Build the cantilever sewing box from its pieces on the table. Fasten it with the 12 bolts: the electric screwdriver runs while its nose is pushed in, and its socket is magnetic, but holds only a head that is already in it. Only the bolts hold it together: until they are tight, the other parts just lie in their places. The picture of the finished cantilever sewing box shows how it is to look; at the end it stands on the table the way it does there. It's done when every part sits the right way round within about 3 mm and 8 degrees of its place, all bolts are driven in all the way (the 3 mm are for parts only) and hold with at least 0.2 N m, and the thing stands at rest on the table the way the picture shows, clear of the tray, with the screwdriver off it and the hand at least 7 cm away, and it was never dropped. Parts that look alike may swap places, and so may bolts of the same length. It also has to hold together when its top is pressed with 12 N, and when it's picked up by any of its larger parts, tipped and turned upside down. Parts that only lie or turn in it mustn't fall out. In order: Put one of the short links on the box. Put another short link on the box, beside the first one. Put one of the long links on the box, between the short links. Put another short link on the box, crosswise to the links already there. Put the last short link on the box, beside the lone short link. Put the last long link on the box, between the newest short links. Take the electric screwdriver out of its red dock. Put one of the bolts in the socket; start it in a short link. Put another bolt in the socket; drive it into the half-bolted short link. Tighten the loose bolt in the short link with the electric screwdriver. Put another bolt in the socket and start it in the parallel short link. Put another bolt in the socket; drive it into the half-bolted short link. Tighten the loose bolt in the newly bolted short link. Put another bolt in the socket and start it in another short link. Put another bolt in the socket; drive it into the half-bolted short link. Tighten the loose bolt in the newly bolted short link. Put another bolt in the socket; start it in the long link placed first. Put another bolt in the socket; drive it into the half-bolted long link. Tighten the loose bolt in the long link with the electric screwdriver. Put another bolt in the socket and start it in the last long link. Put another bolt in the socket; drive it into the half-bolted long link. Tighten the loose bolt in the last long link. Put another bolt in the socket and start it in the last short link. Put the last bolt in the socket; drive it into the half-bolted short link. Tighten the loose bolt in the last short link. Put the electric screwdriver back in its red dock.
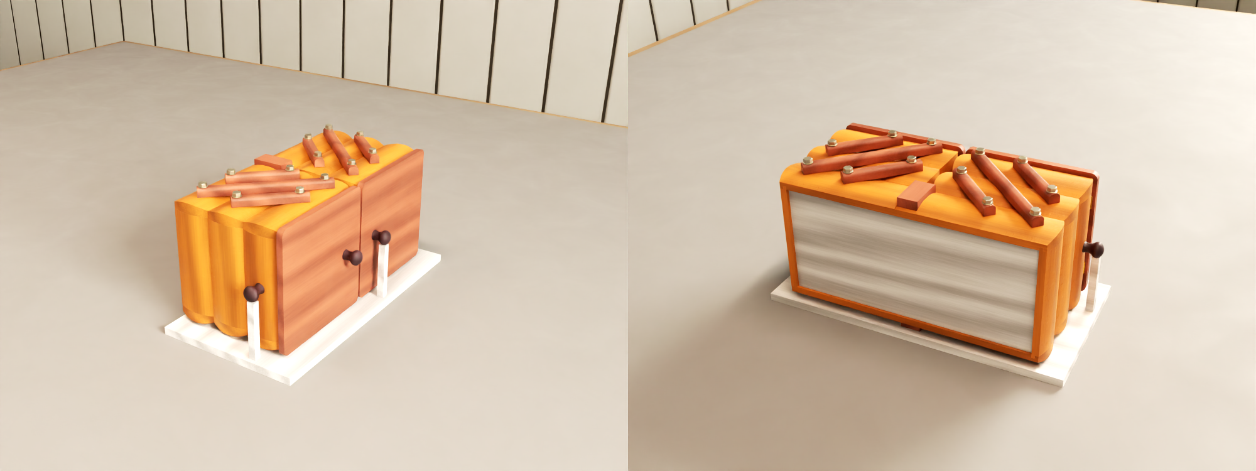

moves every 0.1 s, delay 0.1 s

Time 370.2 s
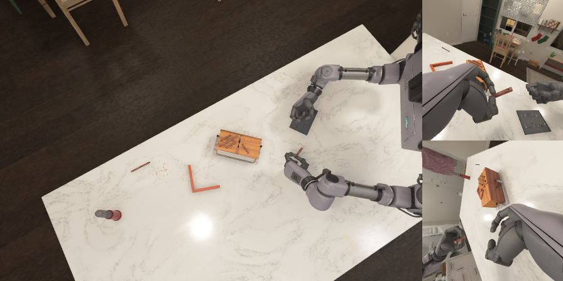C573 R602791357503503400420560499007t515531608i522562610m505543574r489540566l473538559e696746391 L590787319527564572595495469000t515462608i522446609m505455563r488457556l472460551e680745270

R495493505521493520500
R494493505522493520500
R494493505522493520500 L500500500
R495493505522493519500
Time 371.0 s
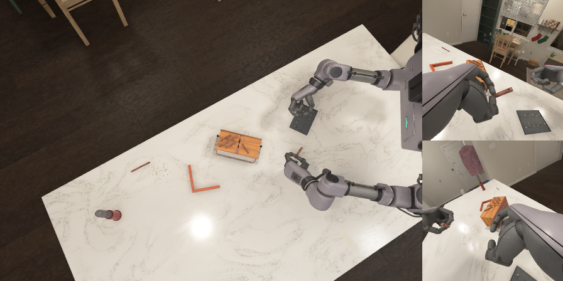C573 R598788362504561421400509502007t515530608i522562610m505543574r489540566l473538559e699745380 L590787319527564572595495469000t515462608i522446609m505455563r488457556l472460551e680745270

R500499501
R500499500501500500500
hold
R500500499500500500500
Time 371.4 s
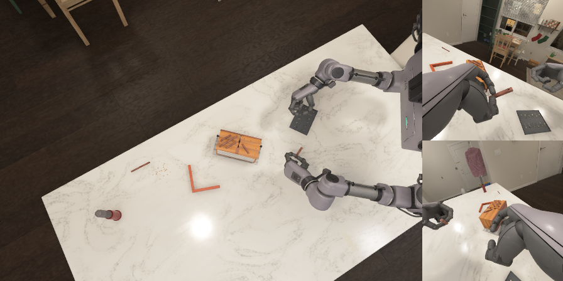C573 R598788363503564423400505500007t515530608i522562610m505543574r489540566l473538559e699745380 L590787319527564572595495469000t515462608i522446609m505455563r488457556l472460551e680745270

hold
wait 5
B501499500
B505494500
B510486500
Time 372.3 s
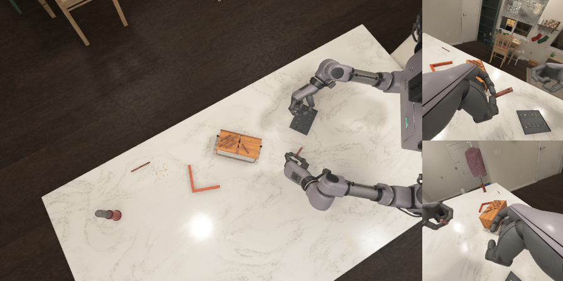C573 R598788363503564423400505500007t515530608i522562610m505543574r489540566l473538559e698745380 L590787319527564572595495469000t515462608i522446609m505455563r488457556l472460551e680745271

B517478500
B523470500
B529463500
B534456500
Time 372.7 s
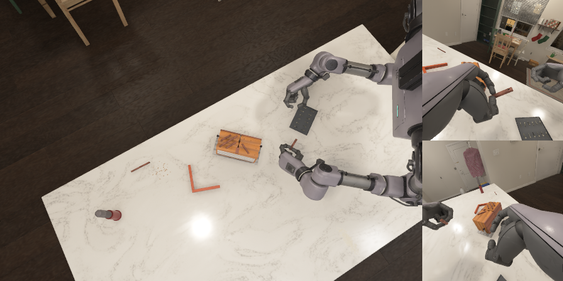C573 R592788374503564423400505501007t515530608i522562610m505543574r489540566l473538559e694745388 L584787330527564572595495469000t515462608i522446609m505455563r488457556l472460551e676745279

B537451500
B540448500
B542446500
B544443500
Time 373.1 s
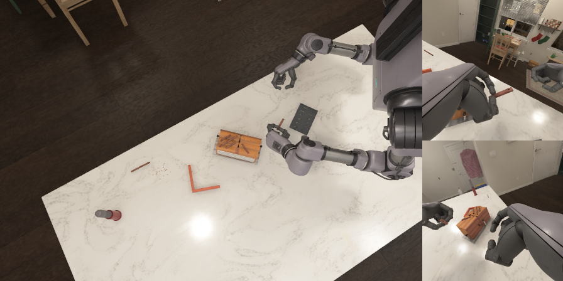C573 R580788397503564423400505501007t515530608i522562610m505543574r489540566l473538559e682745410 L572787353527564572595495469000t515462608i522446609m505455563r488457556l472460551e664745301

B543444500
B542445500
B541447500
B538451500
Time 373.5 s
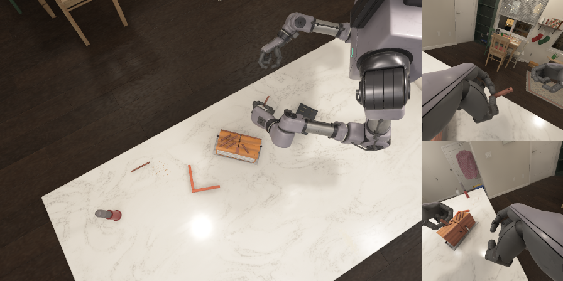C573 R564788426503564423400505500007t515530608i522562610m505543574r489540566l473538559e665745443 L557787382527564572595495469000t515462608i522446609m505455563r488457556l472460551e647745333

B534457500
B530462500
B524468500
B518476500
